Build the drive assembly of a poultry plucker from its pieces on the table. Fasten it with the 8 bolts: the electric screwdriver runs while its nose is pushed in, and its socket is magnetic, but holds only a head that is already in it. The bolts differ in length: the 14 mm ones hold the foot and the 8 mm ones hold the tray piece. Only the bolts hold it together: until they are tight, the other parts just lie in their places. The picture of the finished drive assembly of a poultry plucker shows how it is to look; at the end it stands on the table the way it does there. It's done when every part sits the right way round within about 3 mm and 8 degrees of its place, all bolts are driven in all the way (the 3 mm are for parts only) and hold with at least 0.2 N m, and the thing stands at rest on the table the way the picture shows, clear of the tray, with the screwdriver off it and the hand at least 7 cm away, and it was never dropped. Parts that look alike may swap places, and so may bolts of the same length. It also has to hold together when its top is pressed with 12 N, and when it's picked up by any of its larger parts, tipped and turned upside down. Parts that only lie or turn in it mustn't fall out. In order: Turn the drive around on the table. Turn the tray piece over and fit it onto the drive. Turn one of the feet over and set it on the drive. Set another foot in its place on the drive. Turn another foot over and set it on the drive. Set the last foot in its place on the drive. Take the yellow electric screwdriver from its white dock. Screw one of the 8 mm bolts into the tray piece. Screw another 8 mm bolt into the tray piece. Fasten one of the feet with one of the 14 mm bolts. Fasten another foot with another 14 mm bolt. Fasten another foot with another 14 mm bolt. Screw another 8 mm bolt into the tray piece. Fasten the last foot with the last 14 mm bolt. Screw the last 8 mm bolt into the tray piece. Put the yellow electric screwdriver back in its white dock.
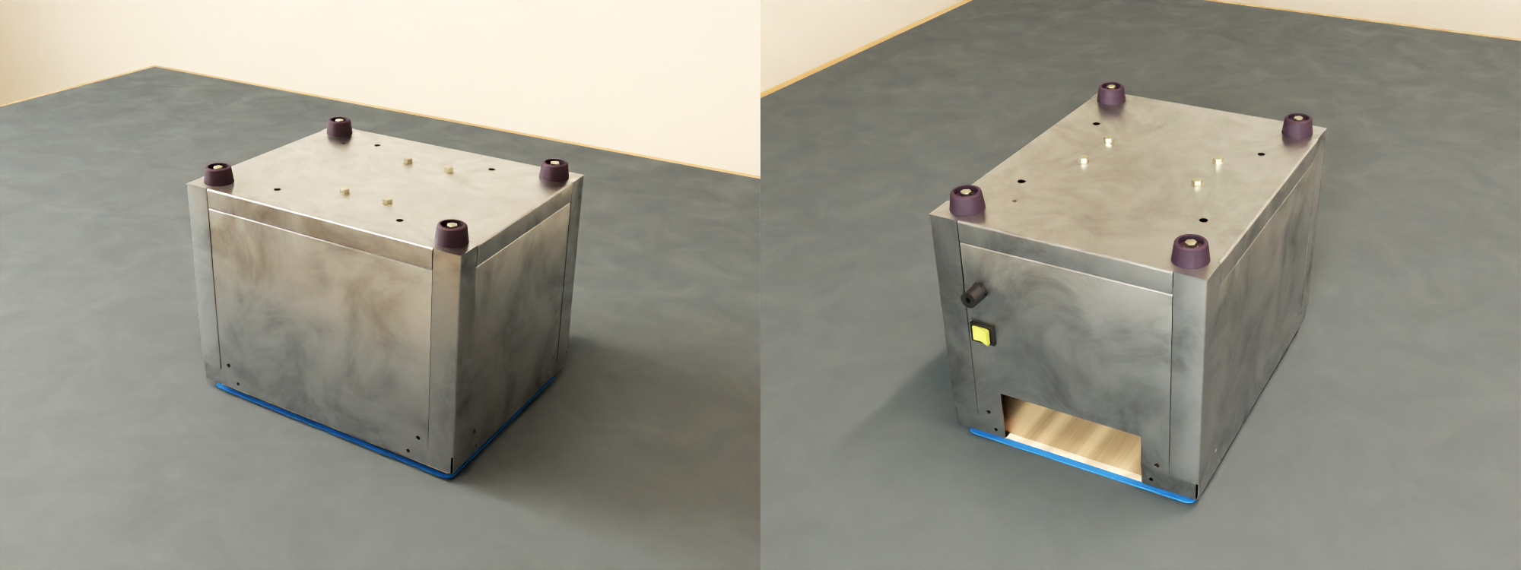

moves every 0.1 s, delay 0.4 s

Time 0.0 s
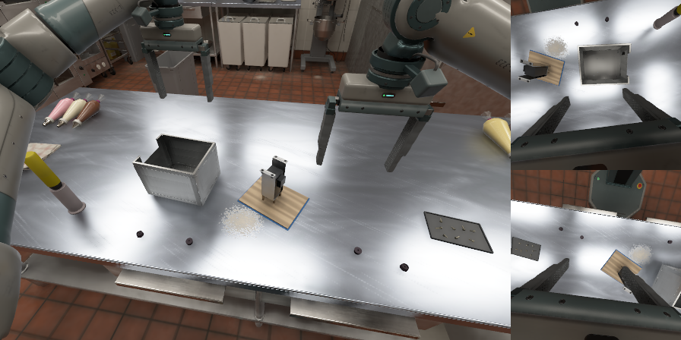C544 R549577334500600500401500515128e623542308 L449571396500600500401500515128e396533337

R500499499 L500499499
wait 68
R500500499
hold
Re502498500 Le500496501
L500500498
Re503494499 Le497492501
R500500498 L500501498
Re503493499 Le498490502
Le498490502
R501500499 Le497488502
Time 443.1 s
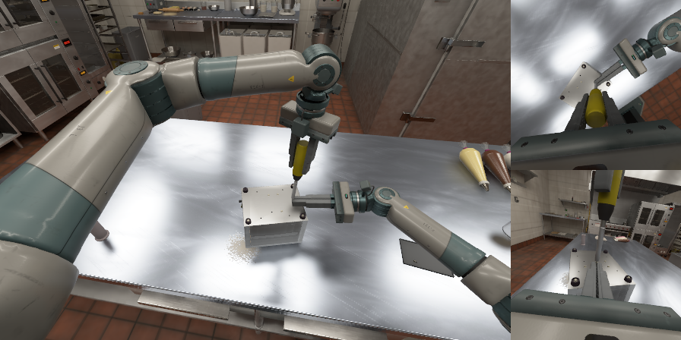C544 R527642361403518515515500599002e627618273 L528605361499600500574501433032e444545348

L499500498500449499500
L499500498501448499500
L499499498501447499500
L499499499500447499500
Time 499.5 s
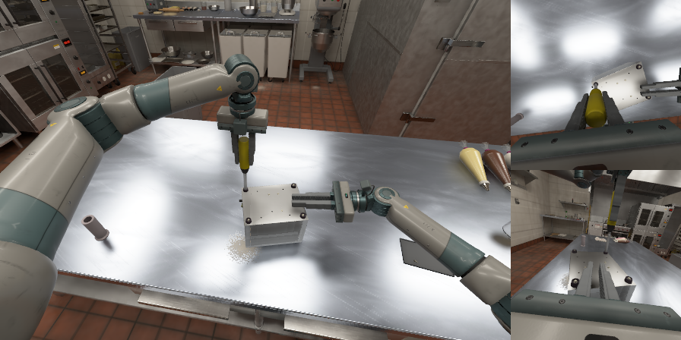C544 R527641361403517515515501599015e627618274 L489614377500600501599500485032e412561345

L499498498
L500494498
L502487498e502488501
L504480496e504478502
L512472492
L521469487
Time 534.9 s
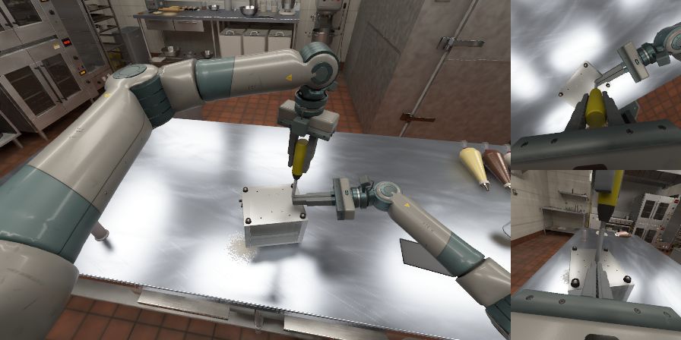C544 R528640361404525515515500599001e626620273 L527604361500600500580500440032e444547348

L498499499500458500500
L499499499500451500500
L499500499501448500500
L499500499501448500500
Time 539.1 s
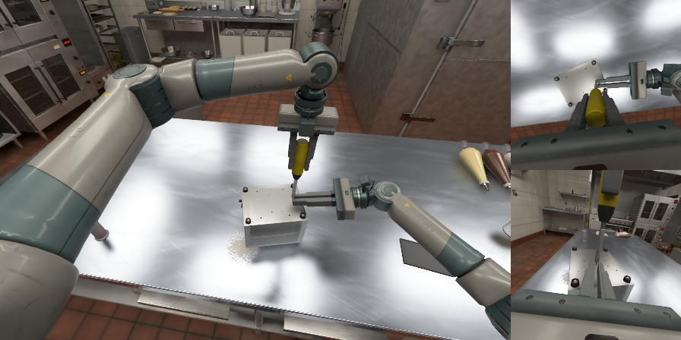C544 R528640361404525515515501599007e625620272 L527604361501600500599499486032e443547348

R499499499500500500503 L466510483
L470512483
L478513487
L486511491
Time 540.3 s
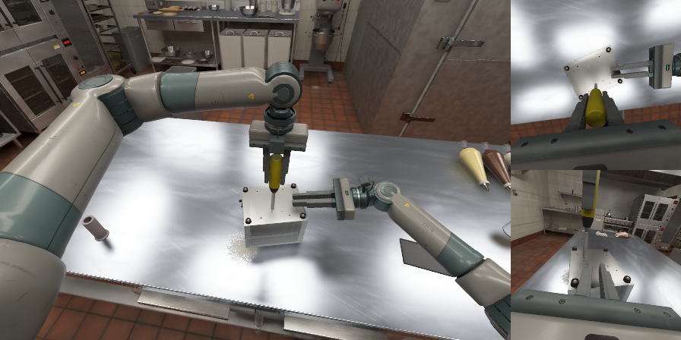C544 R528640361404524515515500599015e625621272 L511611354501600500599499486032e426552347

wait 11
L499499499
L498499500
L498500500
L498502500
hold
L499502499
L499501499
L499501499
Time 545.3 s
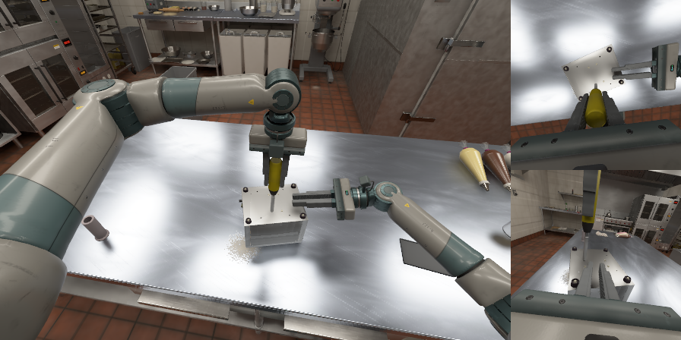C544 R528640361404524515515500599015e625621273 L511614355501600500599499486032e426554348

hold
L499504499
hold
hold
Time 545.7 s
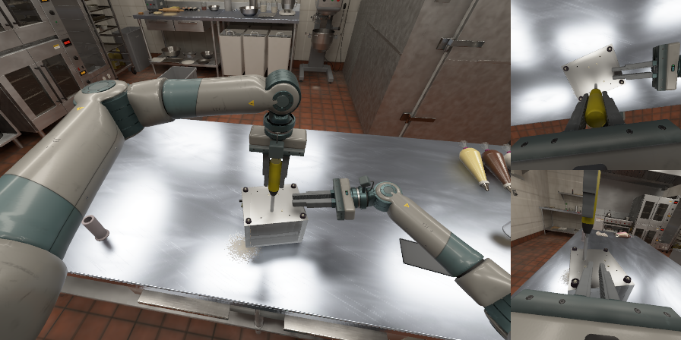C544 R528640361404524515515500599015e625621273 L511615355500600500599500486032e426554348

hold
hold
hold
hold
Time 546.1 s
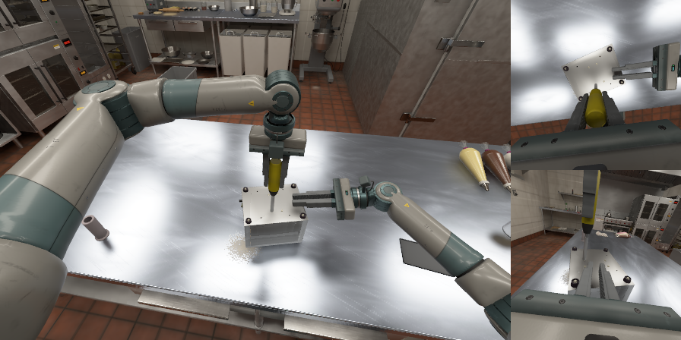C544 R528640361404524515515500599015e625621273 L511615355501600500599499486032e426554348

hold
hold
L499504499
hold
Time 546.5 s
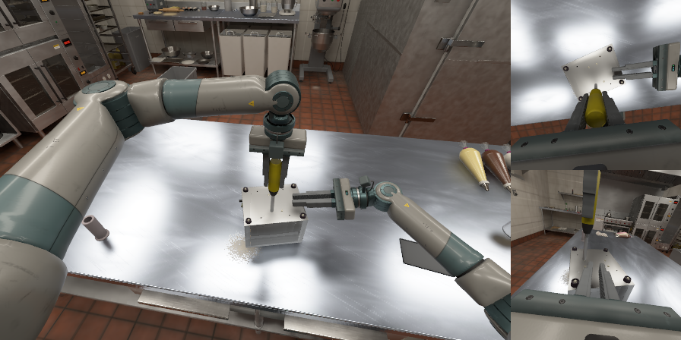C544 R528640361404524515515500599015e625621273 L511615355501600500599499486032e426554348

hold
hold
hold
hold
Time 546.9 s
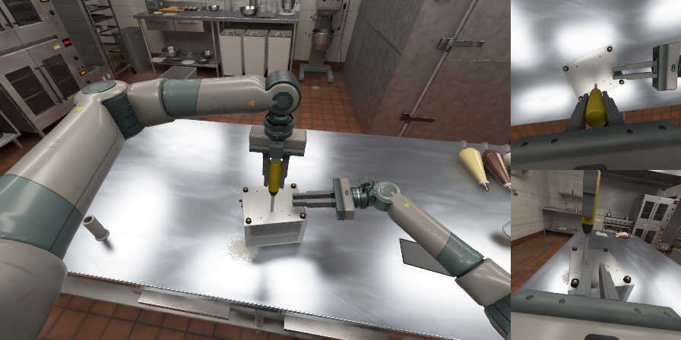C544 R528640361404524515515500599015e625621273 L511615355501600500599499486032e426554348

hold
L499503499
hold
hold
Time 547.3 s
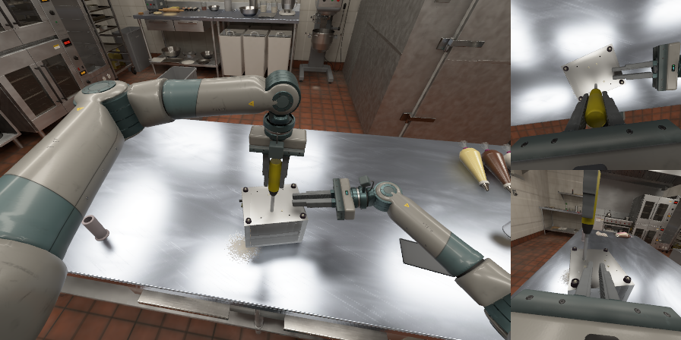C544 R528640361404524515515500599015e625621273 L511615355501600500599499486032e426554348

L499504499
hold
hold
hold
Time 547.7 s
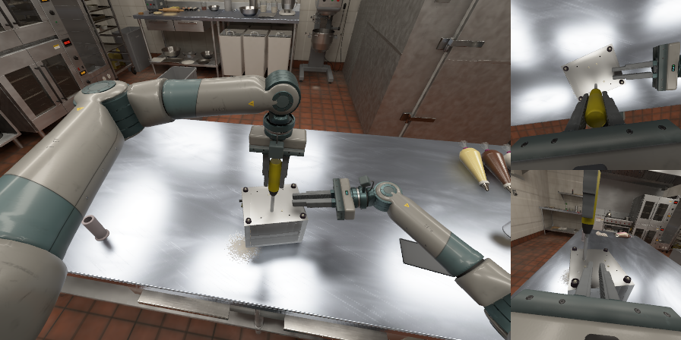C544 R528640361404524515515500599015e625621273 L511615355501600500599499486032e426554348

hold
hold
Le503522500
hold
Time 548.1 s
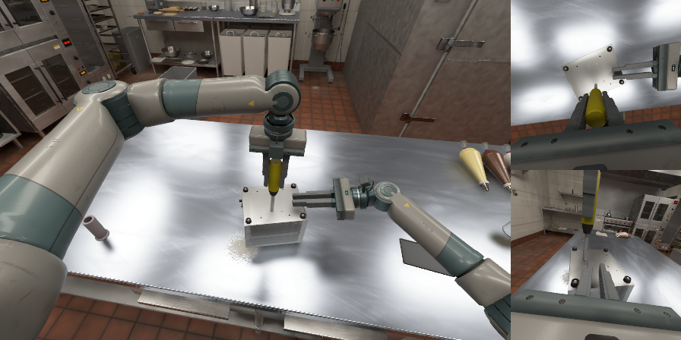C544 R528640361404524515515500599015e625621273 L511615355501600500599499486032e426554348

hold
hold
hold
hold
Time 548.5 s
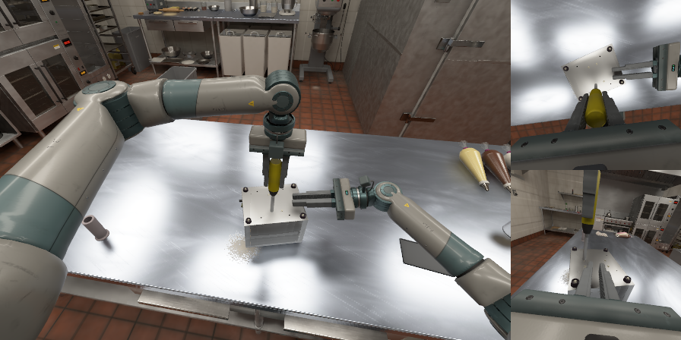C544 R528640361404524515515500599015e626621273 L511614355501600500599499486032e427557348

L499504500
hold
hold
L498503500
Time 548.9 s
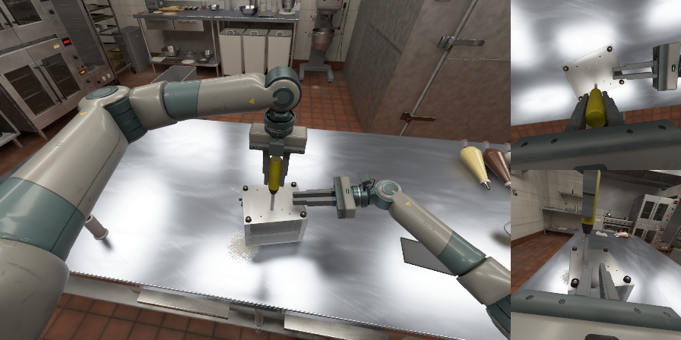C544 R528638361404524515515500599015e626620273 L511613355501600500599499486032e427557348

L498504499501500500500
L498504498
hold
L499504498
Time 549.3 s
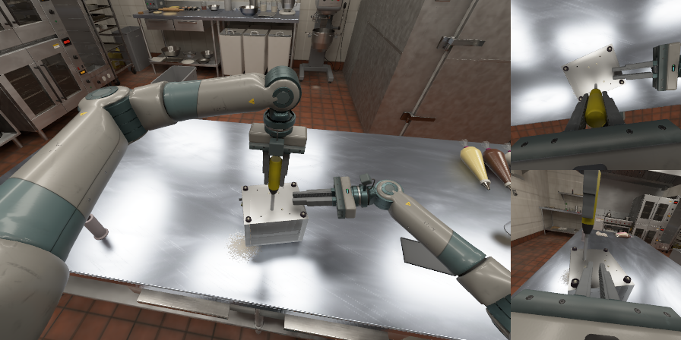C544 R528639361404524515515500599015e626620273 L511613355501600500599499486032e427557348

L500503498
L500504499
L501504500
L500504501
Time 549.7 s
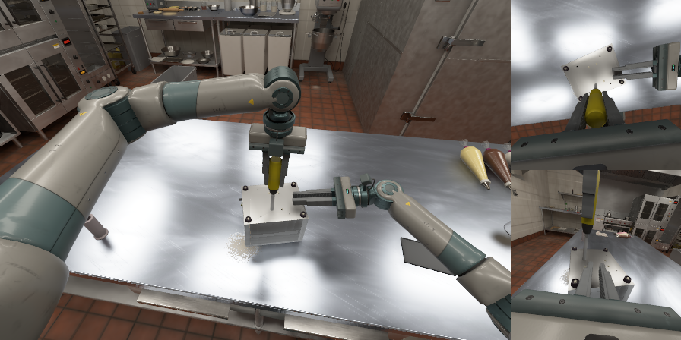C544 R528639361404524515515500599015e626620273 L511613354501600500599499486032e427557348

hold
L498503501
hold
L497504500
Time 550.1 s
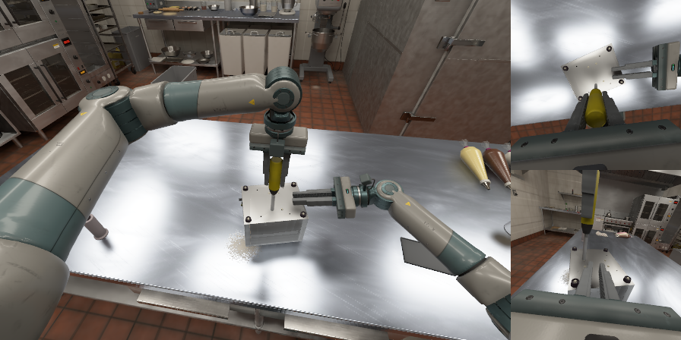C544 R528639361404524515515500599015e626620273 L511613354500600500599500486032e427557348

L498504499
hold
hold
hold
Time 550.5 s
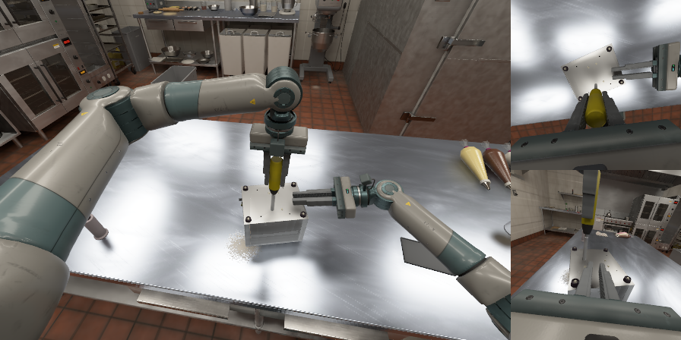C544 R528639361404524515515500599015e626620273 L511613355501600500599499485032e427557348

hold
hold
hold
L498504500
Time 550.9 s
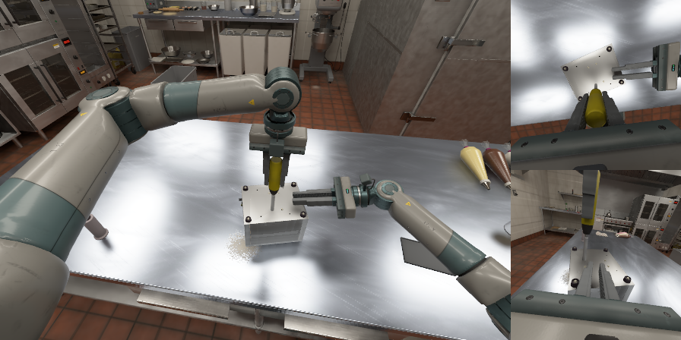C544 R528639361404524515515500599015e626620273 L511613354501600500599499486032e427557348

hold
hold
hold
hold
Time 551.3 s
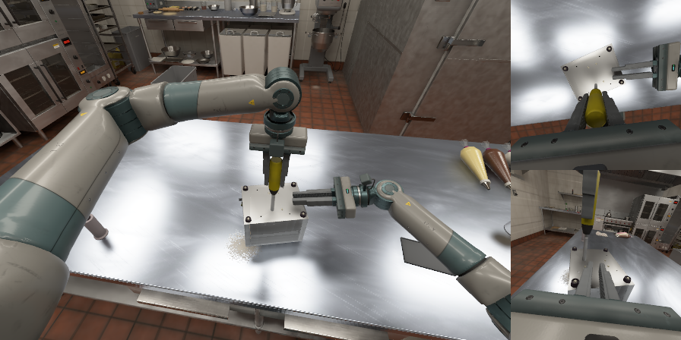C544 R528639361404524515515500599015e626620273 L511613354501600500599499486032e427557348

L498504499
hold
hold
hold
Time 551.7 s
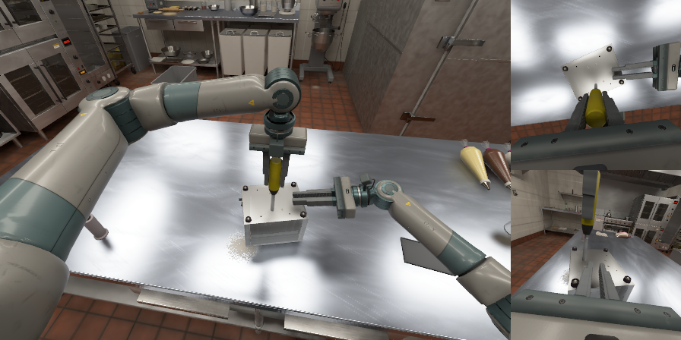C544 R528639361404524515515500599015e626620273 L511614355501600500599499486032e427557348

hold
hold
hold
Le503515499
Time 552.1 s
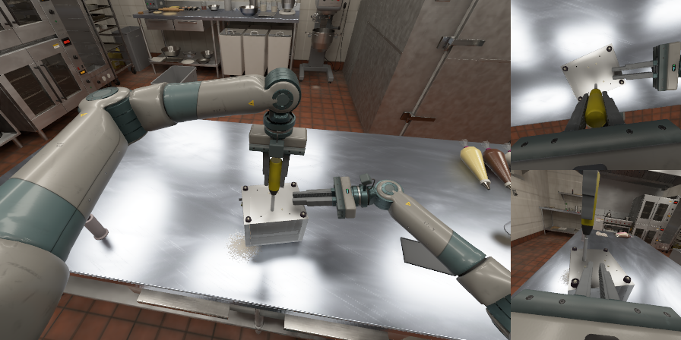C544 R528639361404524515515500599015e626620273 L511614354501600500599499486032e427557348

hold
hold
hold
hold
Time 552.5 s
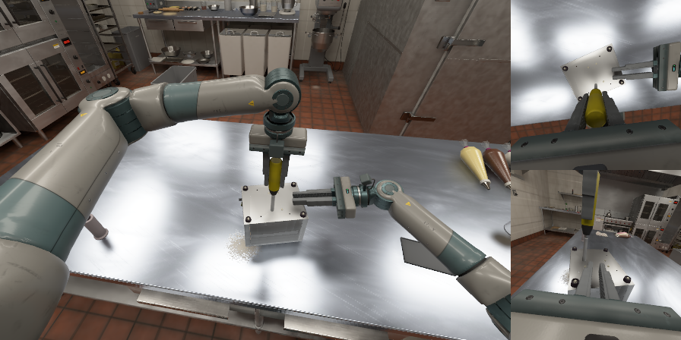C544 R528639361404524515515500599015e626620273 L511614354501600500599499486032e427558348

hold
L499501500
L499498500
L499497500
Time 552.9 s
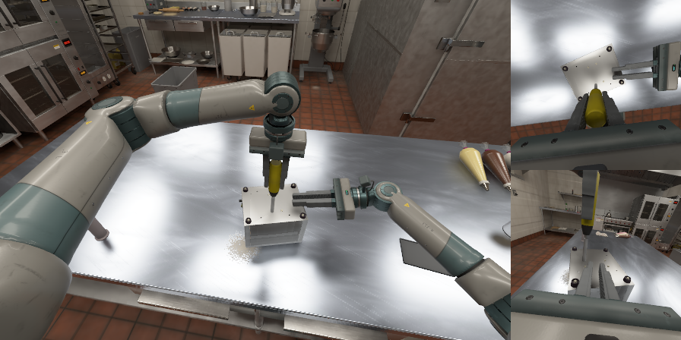C544 R528640361404524515515500599015e625621273 L511616354501600500599499486032e427562347

hold
L498501499
L498504499
L498505499
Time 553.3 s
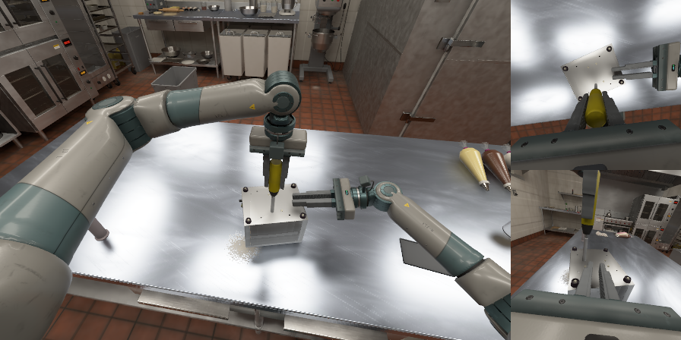C544 R528640361404524515515500599015e625621273 L511615354501600500599499486032e428562347

L498506500
hold
hold
hold
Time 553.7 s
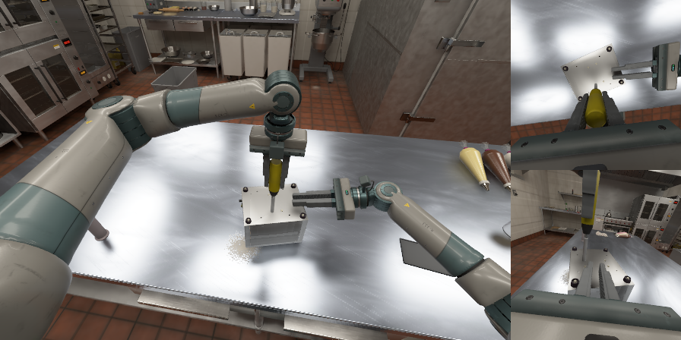C544 R528640361404524515515500599015e625621273 L511615354501600500599499486032e427562347

hold
hold
hold
hold
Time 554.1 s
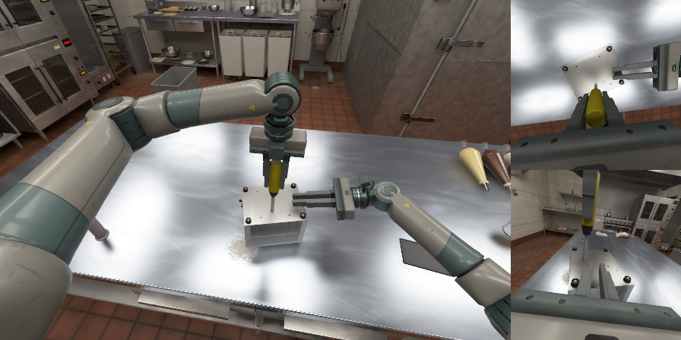C544 R528640361404524515515500599015e625621273 L511616355501600500599499486032e427562347

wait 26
R502498499 L498502500
R507497498 L498501500
R515495497 L498497500
R524493496500500500503 L498493500e499490501
R534490494e515491490 L495487500
R543487493500500500507 L491481500
R550485491 L480477499
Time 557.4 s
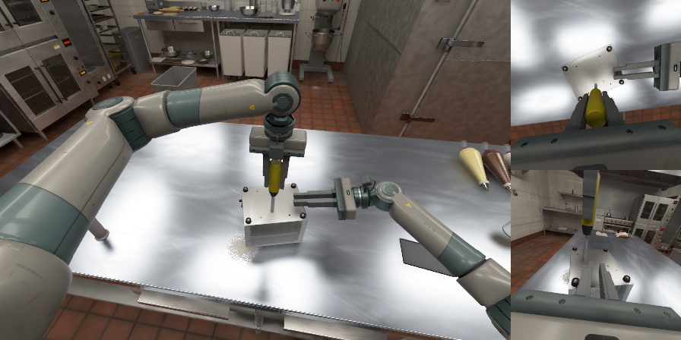C544 R530640361404524515515500599015e627620272 L511615354501600500599499486032e427562347

R553487489500500500508 L468481497e473486496
R555486489 L453489498
R555486490500500500505 L440495500e444495487
R551487491e517486489 L431501499
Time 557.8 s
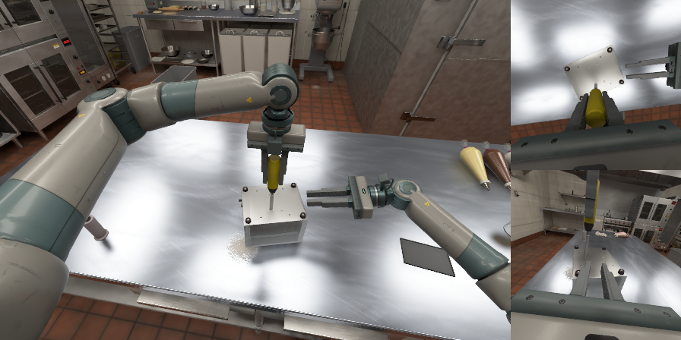C544 R543636359404524515515500599025e633616267 L508611354501600501599500486032e425557347

R544489492 L427502499e434502478
R533492493 L427504497
R524493495 L428501498
R514495496 L427502497
